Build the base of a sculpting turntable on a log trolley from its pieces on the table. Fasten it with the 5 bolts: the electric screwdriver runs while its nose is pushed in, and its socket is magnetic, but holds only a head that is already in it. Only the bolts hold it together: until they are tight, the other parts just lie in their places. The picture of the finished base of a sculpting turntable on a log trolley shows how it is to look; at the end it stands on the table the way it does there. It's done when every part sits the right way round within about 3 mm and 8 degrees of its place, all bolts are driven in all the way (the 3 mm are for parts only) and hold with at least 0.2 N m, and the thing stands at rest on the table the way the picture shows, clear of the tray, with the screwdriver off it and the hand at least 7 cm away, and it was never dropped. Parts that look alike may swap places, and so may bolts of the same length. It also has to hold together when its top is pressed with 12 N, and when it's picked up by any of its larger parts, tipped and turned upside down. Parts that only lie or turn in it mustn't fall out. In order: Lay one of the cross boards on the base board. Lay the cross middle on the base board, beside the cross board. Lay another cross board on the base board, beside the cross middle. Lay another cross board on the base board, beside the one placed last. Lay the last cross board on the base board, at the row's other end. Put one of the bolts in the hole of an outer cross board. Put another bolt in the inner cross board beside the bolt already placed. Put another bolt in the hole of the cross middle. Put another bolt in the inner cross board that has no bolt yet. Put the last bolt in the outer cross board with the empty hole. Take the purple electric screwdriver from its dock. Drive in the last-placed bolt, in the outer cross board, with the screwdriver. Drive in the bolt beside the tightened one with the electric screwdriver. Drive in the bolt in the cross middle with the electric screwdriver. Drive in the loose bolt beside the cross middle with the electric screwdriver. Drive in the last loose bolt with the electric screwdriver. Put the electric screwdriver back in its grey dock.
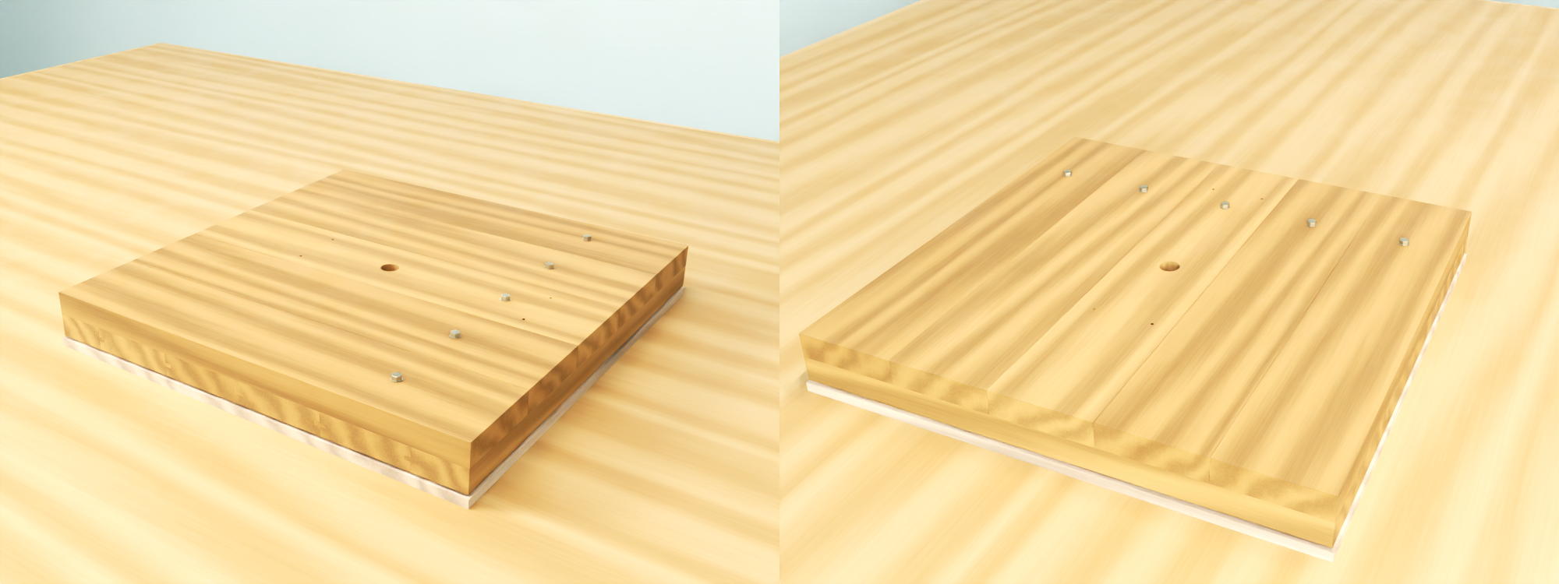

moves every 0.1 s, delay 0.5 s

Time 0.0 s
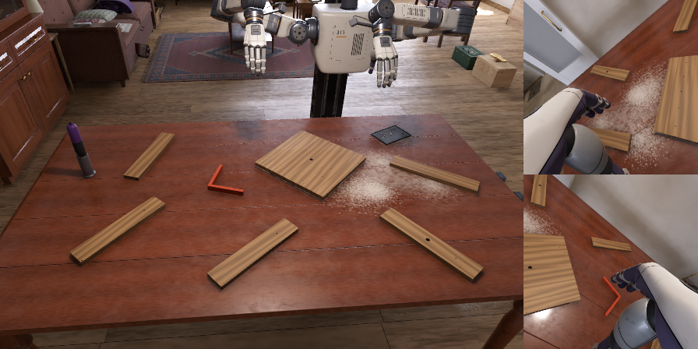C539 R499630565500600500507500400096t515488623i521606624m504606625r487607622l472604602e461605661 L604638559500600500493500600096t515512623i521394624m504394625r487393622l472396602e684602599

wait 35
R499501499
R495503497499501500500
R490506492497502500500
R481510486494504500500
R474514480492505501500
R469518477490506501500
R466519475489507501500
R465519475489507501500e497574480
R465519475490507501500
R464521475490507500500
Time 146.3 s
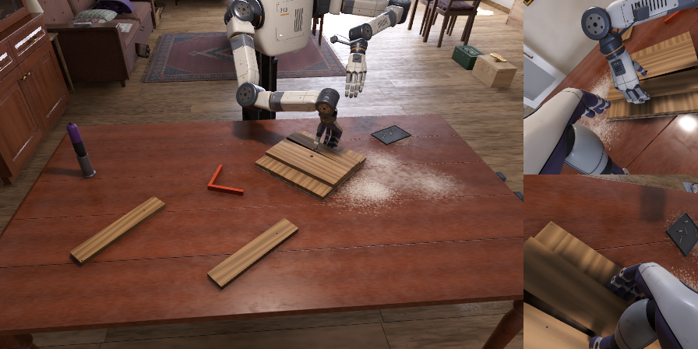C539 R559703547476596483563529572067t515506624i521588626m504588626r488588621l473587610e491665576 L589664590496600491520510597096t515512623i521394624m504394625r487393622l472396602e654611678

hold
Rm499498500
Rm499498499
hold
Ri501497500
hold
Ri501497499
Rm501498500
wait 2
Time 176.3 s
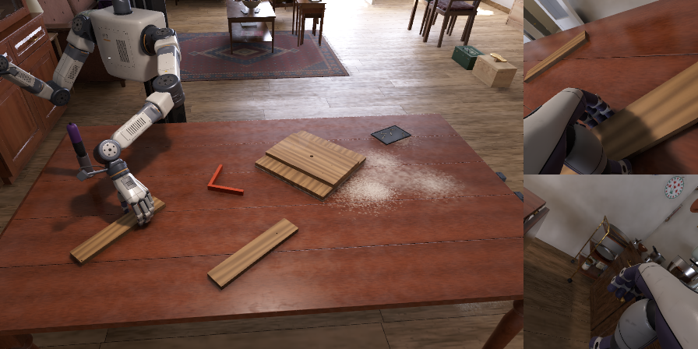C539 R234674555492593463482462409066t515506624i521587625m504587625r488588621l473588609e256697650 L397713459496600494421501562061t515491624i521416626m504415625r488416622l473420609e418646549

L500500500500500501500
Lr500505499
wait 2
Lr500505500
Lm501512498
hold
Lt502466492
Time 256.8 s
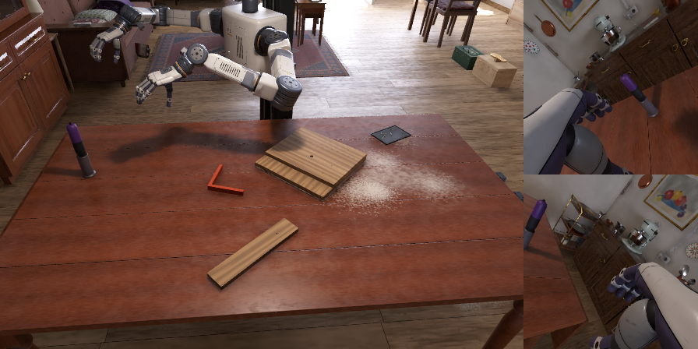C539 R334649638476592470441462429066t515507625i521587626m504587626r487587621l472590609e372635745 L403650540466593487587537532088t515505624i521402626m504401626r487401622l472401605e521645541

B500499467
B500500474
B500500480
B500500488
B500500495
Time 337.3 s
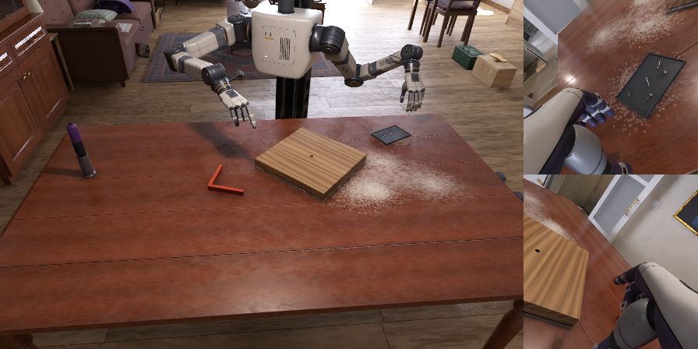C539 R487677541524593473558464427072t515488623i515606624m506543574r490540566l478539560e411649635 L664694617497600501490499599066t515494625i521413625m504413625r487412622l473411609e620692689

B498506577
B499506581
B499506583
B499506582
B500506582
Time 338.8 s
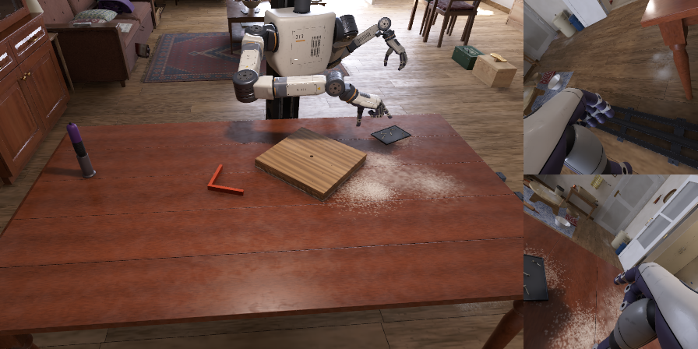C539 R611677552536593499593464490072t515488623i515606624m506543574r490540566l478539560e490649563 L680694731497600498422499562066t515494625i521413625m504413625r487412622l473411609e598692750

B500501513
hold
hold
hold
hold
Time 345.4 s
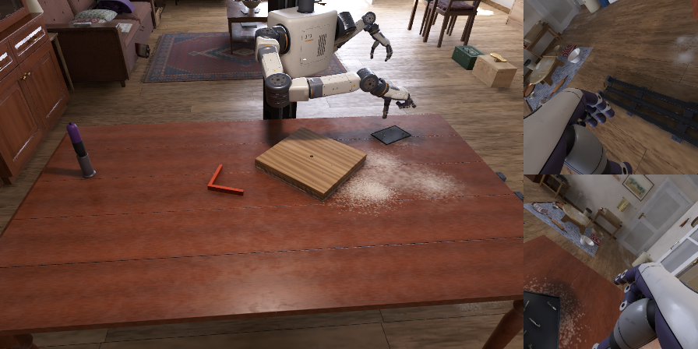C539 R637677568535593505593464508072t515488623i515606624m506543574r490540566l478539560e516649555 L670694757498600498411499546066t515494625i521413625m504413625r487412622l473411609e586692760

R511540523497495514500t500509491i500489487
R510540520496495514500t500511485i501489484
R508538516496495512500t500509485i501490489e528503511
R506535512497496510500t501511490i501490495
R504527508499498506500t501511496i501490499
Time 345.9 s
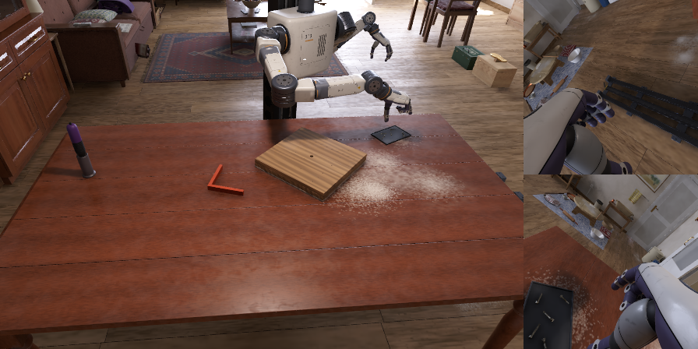C539 R639686572525597504596475513053t515500625i515593626m506543574r490540566l478539560e523650557 L670694757498600498411499546066t515494625i521413625m504413625r487412622l473411609e586692760

R502518504499499503500t502511499i502488500
R501510500t501509500i500495500
Ri501495500
Rt500505500
Rt500497499i501495499m500500499r500500499
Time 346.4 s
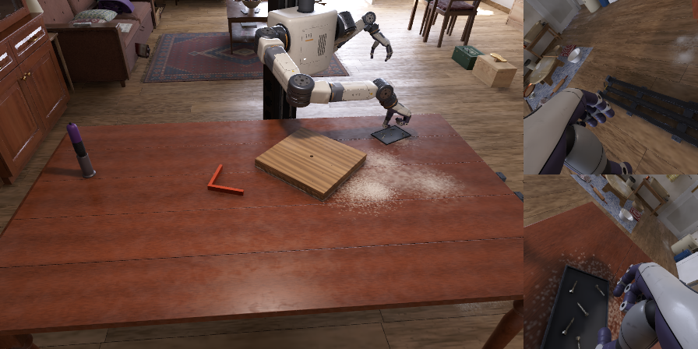C539 R643705581503600500598497521027t516517608i516573608m506543574r490540566l478539560e537652562 L671694757498600498411499546066t515494625i521413625m504413625r487412622l473411609e586692760

Rt501504496i502490495m500500497r500500497l501500497
Rt501510494i502487493m500500497
Rt501509496i501492496m500500497r500500497
Rt500498503i498509505m500500502r500500502l500500502
Rt499495504m500500502r500500502l500500502
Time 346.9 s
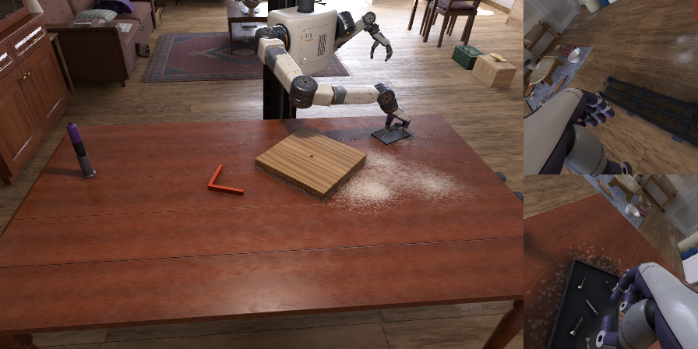C539 R644710582500600500597500522007t517530607i518562608m506543574r490540566l478539560e539654563 L670694757498600498411499546066t515494625i521413625m504413625r487412622l473411609e586692760

Rm500500502
Rm500501502r500500501l500500501
Rt500499501
Rm500500501
hold
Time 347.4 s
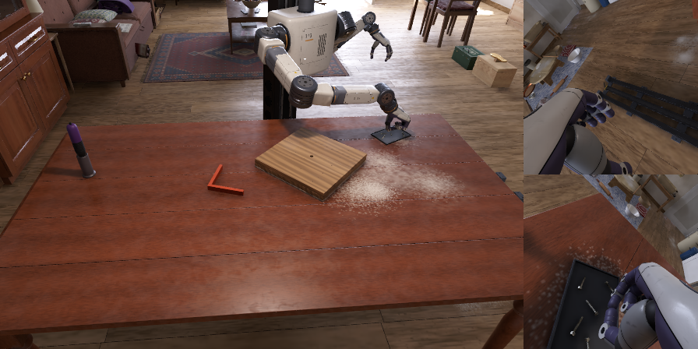C539 R644710582500600500597500522000t518537603i519553604m506543571r490540564l479539557e539654563 L670694757498600498411499546066t515494625i521413625m504413625r487412622l473411609e586692760

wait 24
Rt500493500i499507500
Rt498483503i497518502
Rt498482510i497525514
Rt499477516i499533515
Rt499472512i500524509
Rt502478505
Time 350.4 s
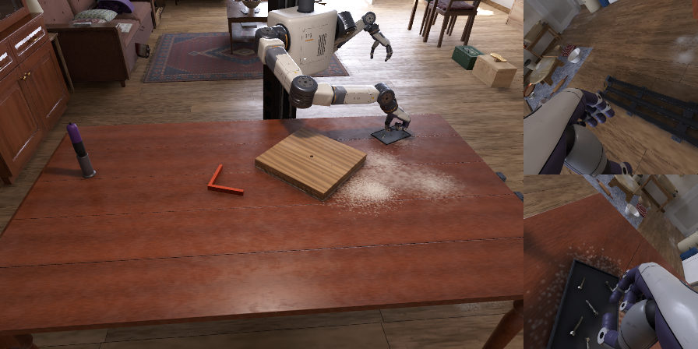C539 R644710582500600500597500522006t517532607i518562608m506543574r490540566l479539560e539654563 L670694757498600498411499546066t515494625i521413625m504413625r487412622l473411609e586692760

Rt500489500i500504500
Rt499496499
hold
hold
Rt500499500
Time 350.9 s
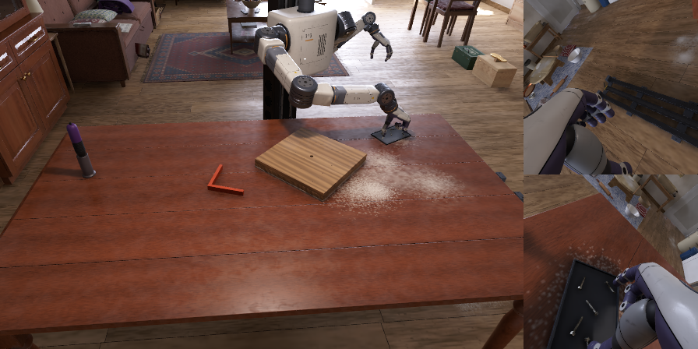C539 R644710582500600500597500522063t515495624i515604624m506543574r490540566l479539560e539654563 L670694757498600498411499546066t515494625i521413625m504413625r487412622l473411609e586692760

hold
hold
hold
Rt500507501i500493501
Rt500512501i500488501
Rt500513501i500489501
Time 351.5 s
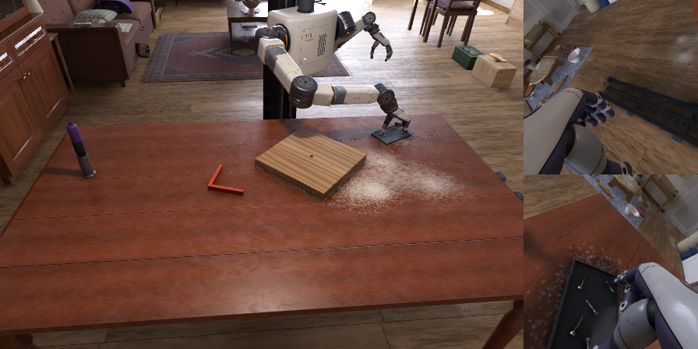C539 R644710582500600500597500522071t515488623i515604624m506543574r490540566l479539560e539654563 L670694757498600498411499546066t515494625i521413625m504413625r487412622l473411609e586692760

Rt500511497i500493498
Rt500511490i500492489
Rt501513483i501490483
Rt501510486i501491485
Rt501512492i502490492
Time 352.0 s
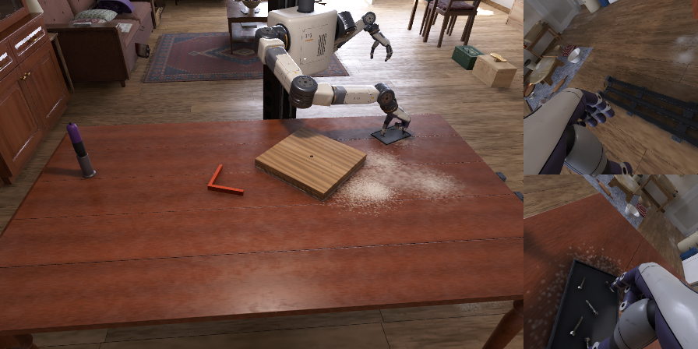C539 R644710582500600500597500522056t515497624i515593627m506543574r490540566l479539560e539654563 L670694757498600498411499546066t515494625i521413625m504413625r487412622l473411609e586692760

Rt500510497i501489498
Rt501512499i501488500
Rt501507500i501488500
Rt501504500i501495500
Rt500504500i500495500
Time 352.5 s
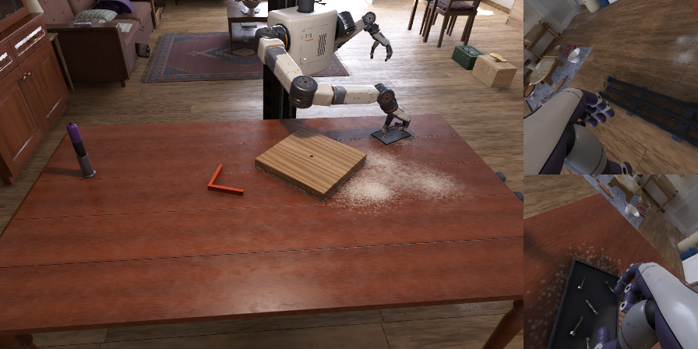C539 R644710582500600500597500522029t516517608i516578609m506543574r490540566l479539560e539654563 L670694757498600498411499546066t515494625i521413625m504413625r487412622l473411609e586692760

Rt500504500i500499500
Rt500500498i501493497m500500499r500500499l500500499
Rt501506496i503488494m500500497r500500497l500500497
Rt501511494i503485492m500500497l501500497
Rt501510496i501492496m500500497r500500497l501501497
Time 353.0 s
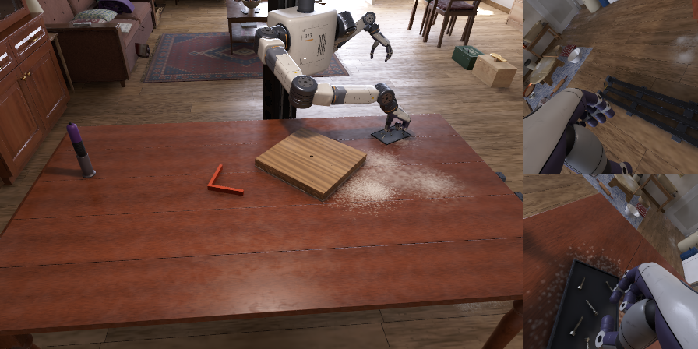C539 R644710582500600500597500522008t518530607i518562608m506543574r490540566l479539560e539654563 L670694757498600498411499546066t515494625i521413625m504413625r487412622l473411609e586692760

Rt499498502i498509505m500500503r500500502l500500502
Rm500500502r500500502l500500502
Rt500496503m500500502
Rt500498502m500500501r500500502l500500502
hold
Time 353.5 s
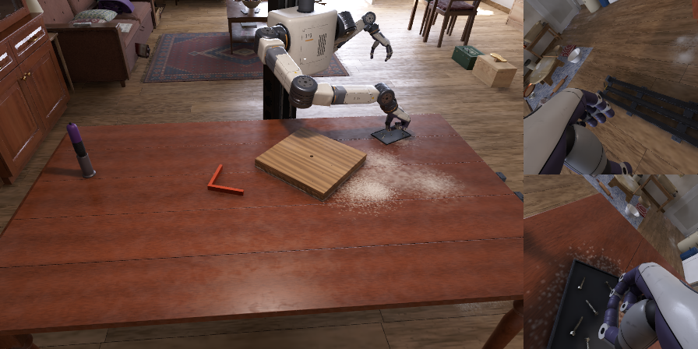C539 R644710582500600500597500522000t518538603i520550603m506543571r490540563l479539557e539654563 L670694757498600498411499546066t515494625i521413625m504413625r487412622l473411609e586692760

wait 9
R500501501500503500500
R500503502500507500500
R499505503500513500500
R499506504500517500500
R498507505500520500500
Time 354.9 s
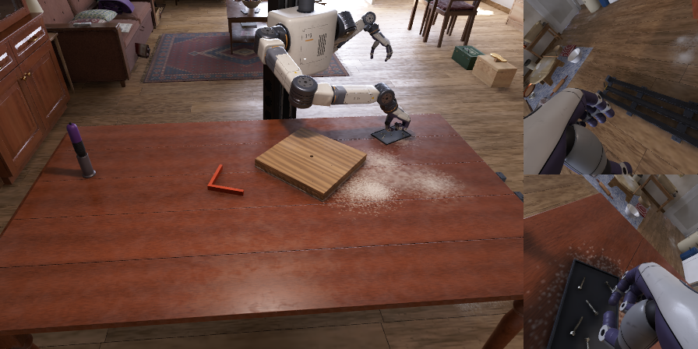C539 R644710582500600500597500522001t518535606i519559608m506543574r490540566l479539560e539654563 L670694757498600498411499546066t515494625i521413625m504413625r487412622l473411609e586692760

R498507506501520500500e502503501
R498508505500517500500
R499508503500514500500
R500509502500509500500
R500509501
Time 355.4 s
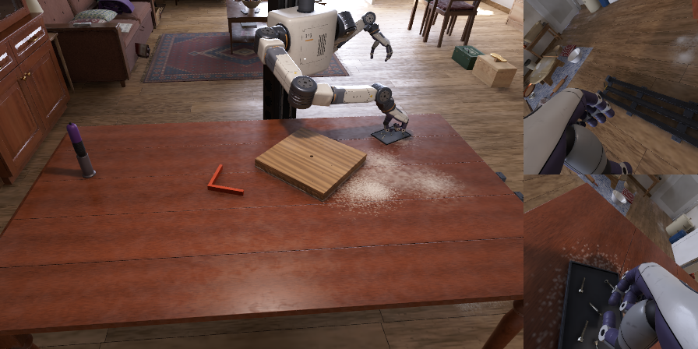C539 R643712583500600500600500504001t518535606i519559608m506543574r490540567l479539560e539655563 L670694757498600498411499546066t515494625i521413625m504413625r487412622l473411609e586692760

R500507500
R500504499
R500502500
hold
hold
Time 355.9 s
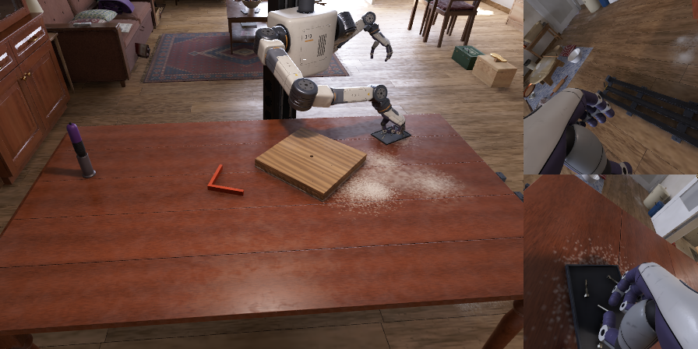C539 R643716585501600501598500481001t518535606i519559608m506543574r490540567l479539560e540657564 L670694757498600498411499546066t515494625i521413625m504413625r487412622l473411609e586692760

Ri499501500
Ri499501501
hold
Rt500499501
hold
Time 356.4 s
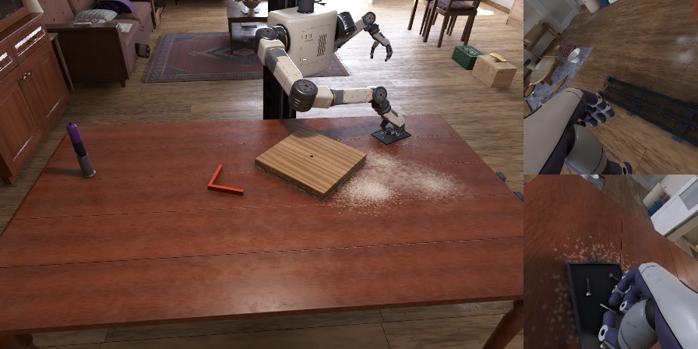C539 R643717585501600500598500480001t518535606i519559607m506543574r490540567l479539560e540658564 L670694757498600498411499546066t515494625i521413625m504413625r487412622l473411609e586692760

hold
hold
hold
Rt500501499i500499500r500500499l500500499
R500502500t501504498i501496498m500500498r500501498l500500498
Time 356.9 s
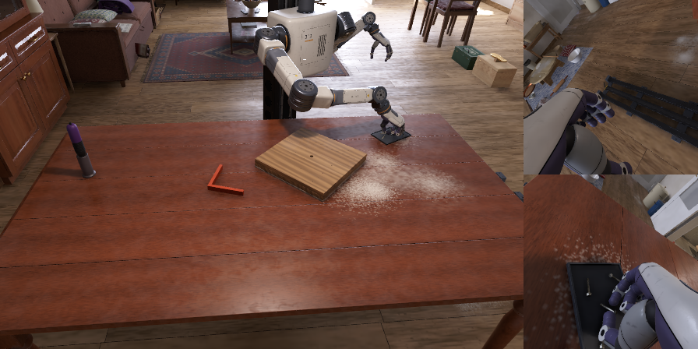C539 R643717585501600500598499480001t517535606i518559608m506543574r490540567l479539560e540658564 L670694757498600498411499546066t515494625i521413625m504413625r487412622l473411609e586692760

Rt501506497i501494497m500500497r500500497l501500497
Rm500500497r500500497
Ri500498500m500500497r500500497l501501497
Rt500502500i500498500m500500497r500500497
R500501500m500500497r500500497l500500498
Rt500503499m500500497r499500497l500500498
Ri501497499m500500497l500500498
Rt500504499m500500497r500501497l500501498
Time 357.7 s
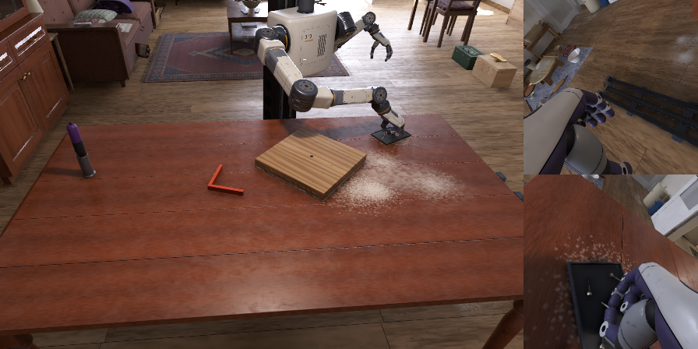C539 R643718585500600500598500480000t518540604i519554605m507543571r491540563l479539557e540659564 L670694757498600498411499546066t515494625i521413625m504413625r487412622l473411609e586692760

Rl500501498
Rt500503499i500497499m500501498
Rt500501500i500498500m500501500r499502500
R500501500m500501501r499501501l500500501
Rm500500502
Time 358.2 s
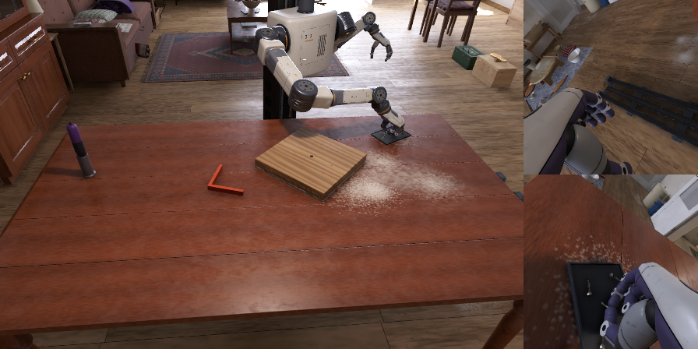C539 R643717585501600500598499481000t518540604i519554606m507543566r490540559l479540553e540659564 L670694757498600498411499546066t515494625i521413625m504413625r487412622l473411609e586692760

Ri500498499m500500502r500500502l500499502
hold
Rm500500501
hold
Rl501500500
hold
Re492551519
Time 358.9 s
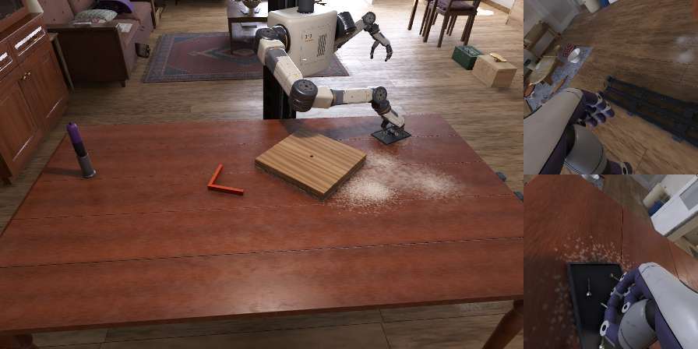C539 R643717585501600500598500480000t518540605i519553607m507544566r490542558l478541553e540659564 L670694757498600498411499546066t515494625i521413625m504413625r487412622l473411609e586692760

hold
Rt500503499i500497498
Rt500502499i500497499
R500500500r500500499
R500499500m500500499r500500498l500501499
R500496500t500502500i500498499
R500493500t500501500
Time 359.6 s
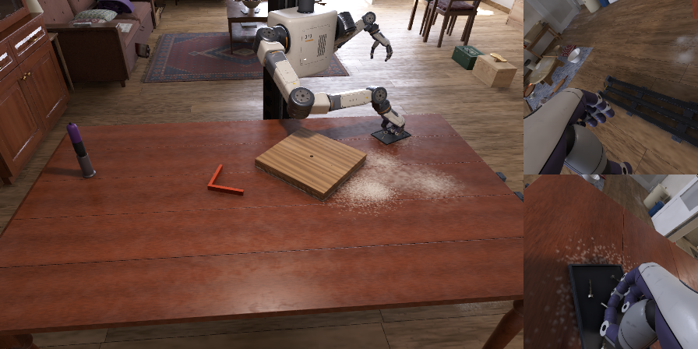C539 R643717586501600501598500481000t518540605i519554606m507544567r490542559l479540554e538671569 L670694757498600498411499546066t515494625i521413625m504413625r487412622l473411609e586692760

R500492500i500499499r500500501l500500501
R500493500m500500501
R501495500m500500502r500500502l501499502
Rr500499502
Ri500499500m500500502
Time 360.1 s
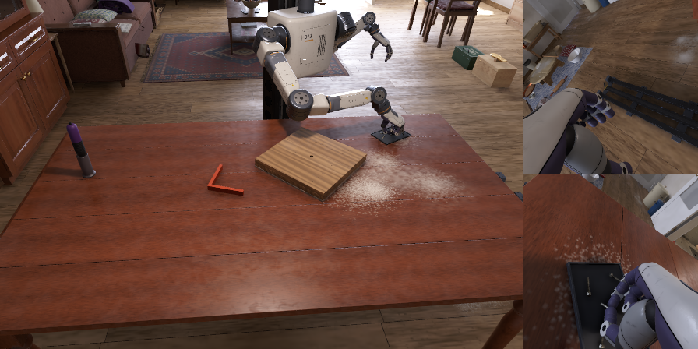C539 R643717585500600500598500480000t518540605i519553607m507544566r490542558l478541553e538671569 L670694757498600498411499546066t515494625i521413625m504413625r487412622l473411609e586692760

Rt500500501l500500501
Rm500500502r500500501
hold
Rt500501500
hold
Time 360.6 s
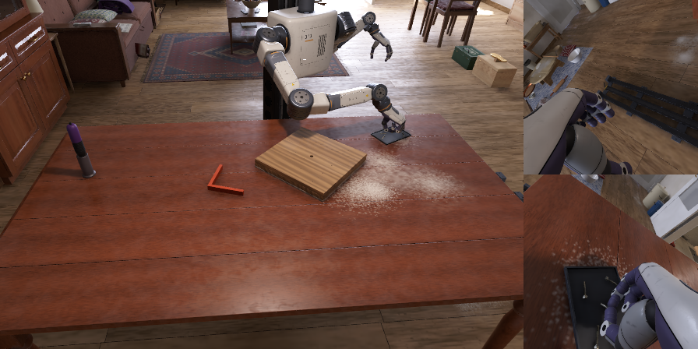C539 R643714585501600500598500480000t518540605i519554607m507544567r490542560l479540555e538670569 L670694757498600498411499546066t515494625i521413625m504413625r487412622l473411609e586692760

hold
hold
hold
hold
Rr500500501
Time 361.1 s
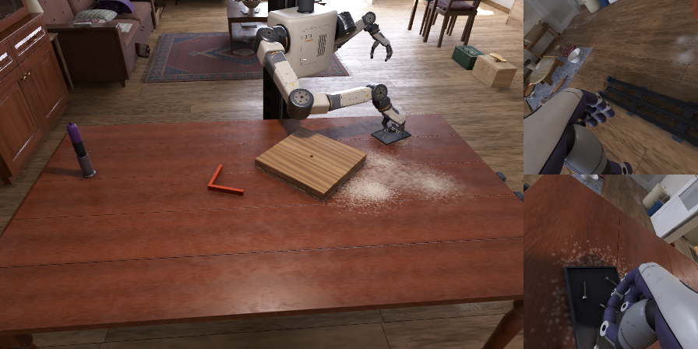C539 R643714585500600500598500480000t518540606i519553607m507544569r490541562l479540556e538670569 L670694757498600498411499546066t515494625i521413625m504413625r487412622l473411609e586692760

hold
Rl500499501
hold
hold
hold
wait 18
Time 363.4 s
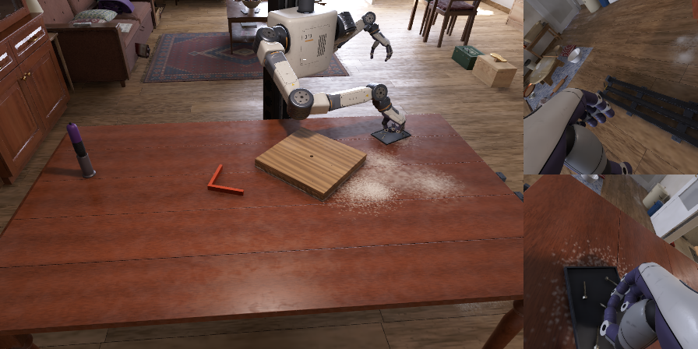C539 R643714585500600500598500480000t518540606i519553607m507544569r490541562l478539557e538670569 L670694757498600498411499546066t515494625i521413625m504413625r487412622l473411609e586692760

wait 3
R500497500 L501500494499502500500
R500494500 L503500487498504500500
R498486499497497499500 L507499473497507500500
R495479497495495499500 L511498460496511500500
R491472495491491498500 L512499450495513499500
R488470493489489497500 L512500446494515499500
R485470491488487497500 L512501445493515499500
R483471489487487497500 L512502446493515500500
R481472487487487497500 L511503445494515500500e527510489
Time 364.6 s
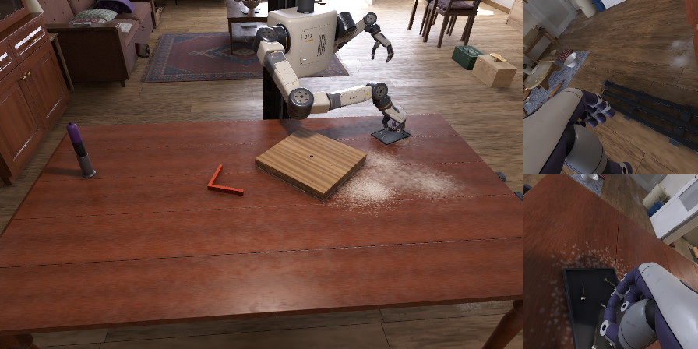C539 R643712585501600499598499481000t518541606i519553607m507544569r490541562l478539557e538669568 L672694752497600496414500550066t515494625i521413625m504413625r487412622l473411609e588693760

R480474486487487496500 L509502445494515499500
R478477483488487496500 L506501445494515499500
R476478481487487497500 L505500445493515499500
R475481480487487497500e465482489 L504500446493514500500
R474483480487487497500 L503500445493514500500
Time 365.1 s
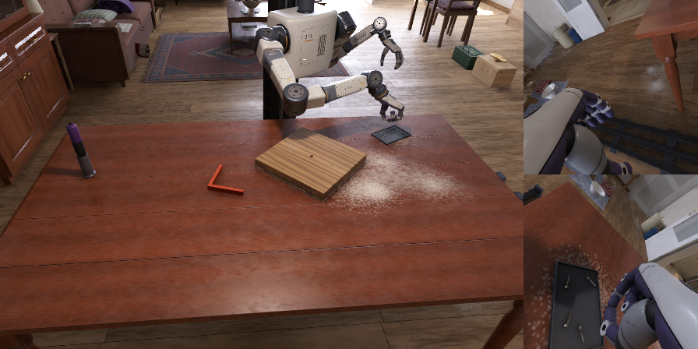C539 R637697581507598482600493500000t518541606i519553607m507544569r490541562l478539557e531661562 L677695726496599487428506569066t515494625i521413625m504413625r487412622l473411609e599696758

R473487479487487496500 L502501445494515499500
R473488479487487496500 L500501444494515499500
R472491478487487497500 L498501444493515499500
R472494478487487497500 L497501444493515500500
R471498478487487497500 L496501445493515500500
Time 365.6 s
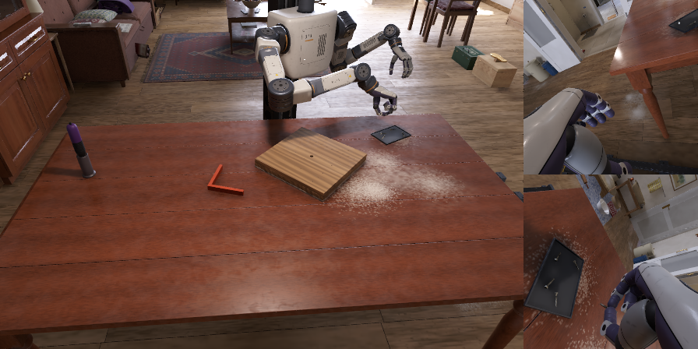C539 R626686572519591463596490524000t518541606i519553607m507544569r490541562l478539557e517653556 L680695698492597478448515584066t515494625i521413625m504413625r487412622l473411609e612700752

R471502478487487496500 L495501445494514499500e525505473
R470505477487487496500 L493501444494515499500
R470509477487487496500 L492501444493515499500
R471514478486486497500 L490501445493515500500
R474518479486486497500 L489501446493514500500
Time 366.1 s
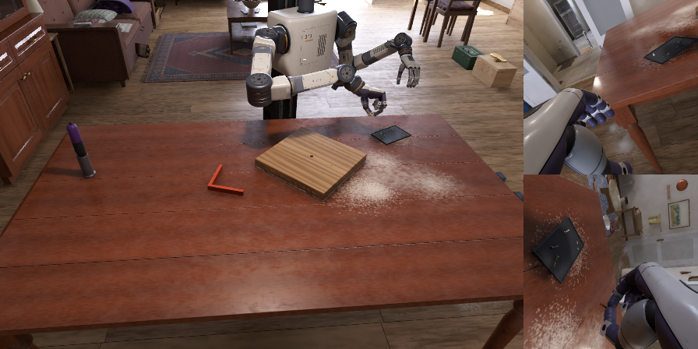C539 R613680561534579449588493547000t518541606i519553607m507544569r490541562l478539557e497648555 L679696670486595471471524593066t515494625i521413625m504413625r487412622l473411609e625702744

R476522480487486497500 L487501447493514500500
R478525481487487496500 L487501448493514499500
R482528484488488497500 L485501447493515499500e514503458
R486528488489490497500 L484501447494515499500
R491523492492493498500 L482501446494515500500
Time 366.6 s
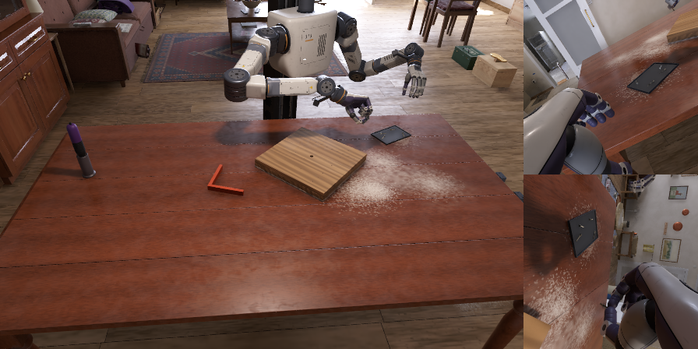C539 R599682550550564442575501566000t518541606i519553607m507544569r490541562l478539557e477645559 L675696643478592466495534594066t515494625i521413625m504413625r487412622l473411609e638703730

R495516496495496499500 L481501447494515500500
R499508499 L480501447493515500500
L479501447493515499500
R500501500 L477501448493515499500
Re500497499 L476501449493515499500e496492449
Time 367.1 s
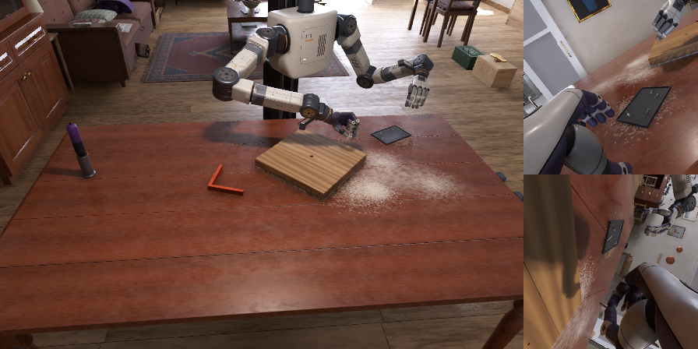C539 R590694542565549442561512578000t518541606i519553607m507544569r490541562l478539557e467647564 L668696617470588463519543588066t515494625i521413625m504413625r487412622l473411609e646704711

L475501450493514500500
L475501450494514500500
L473501452494514499500
L471500452494515499500
L469500453494515499500e499474456
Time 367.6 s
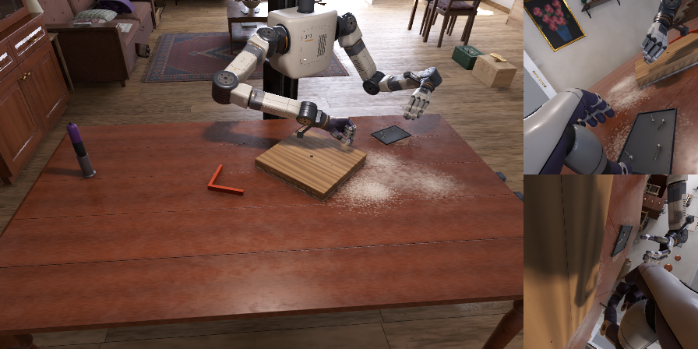C539 R589698541567546442558515580000t518541606i519553607m507544569r490541562l478539557e466650565 L657697591461584463541552575066t515494625i521413625m504413625r487412622l473411609e649702687

L470499455494514499500
L476500464495511499500
L483500474496508500500
L491500486498504500500
L497500495
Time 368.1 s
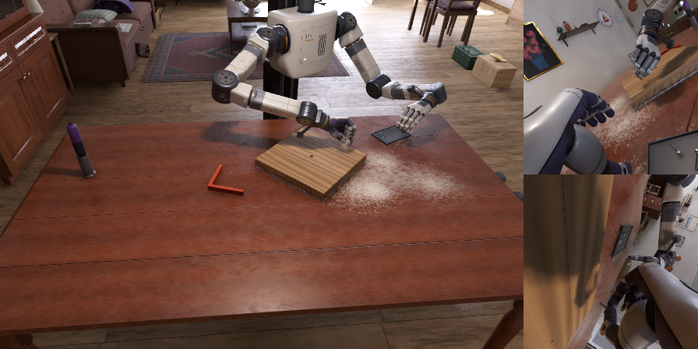C539 R589698541567546442558515580000t518541606i519553607m507544569r490541562l478539557e466650565 L643698567452581466558559557066t515494625i521413625m504413625r487412622l473411609e646695663

hold
hold
hold
hold
hold
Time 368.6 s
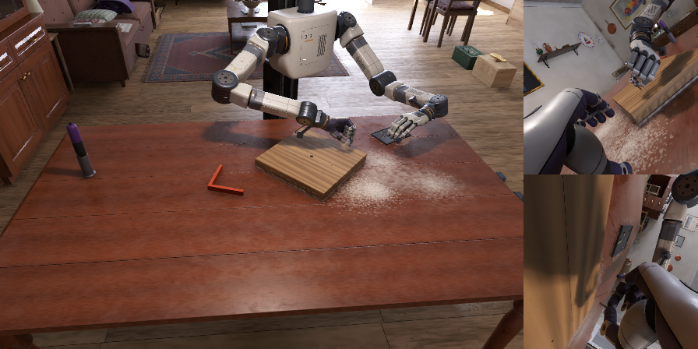C539 R589698541567546442558515580000t518541606i519553607m507544569r490541562l478539557e466650565 L632697551446579469567562541066t515494625i521413625m504413625r487412622l473411609e644683646

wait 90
R500502500
R500505500
R499508500
R499510499
R499509499
R500507500
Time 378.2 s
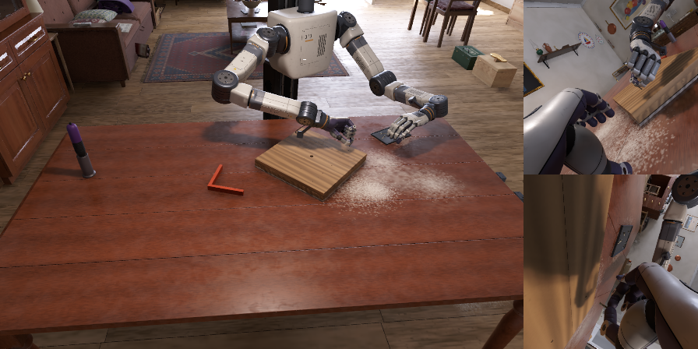C539 R589698541567546442558515580000t518541606i519553607m507544569r490541562l478539557e466650565 L632697551447579469567562541066t515494625i521413625m504413625r487412622l473411609e643683646

R500505500
R501503500
R500502500
R499502501
hold
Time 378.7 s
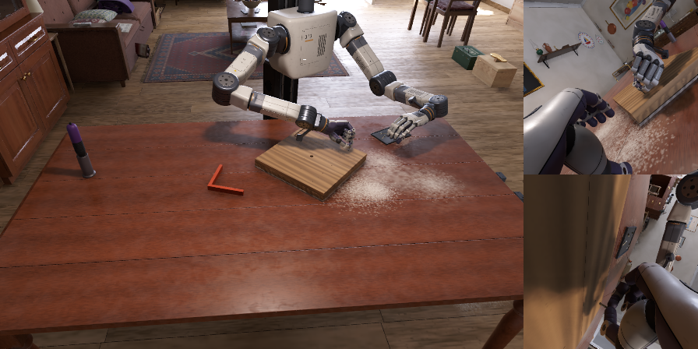C539 R588701541567546442558515580000t518541606i519553607m507544569r490541562l478539557e467652565 L632697551447579469567562541066t515494625i521413625m504413625r487412622l473411609e643683646

R499501500
hold
R500501499
R501501499
hold
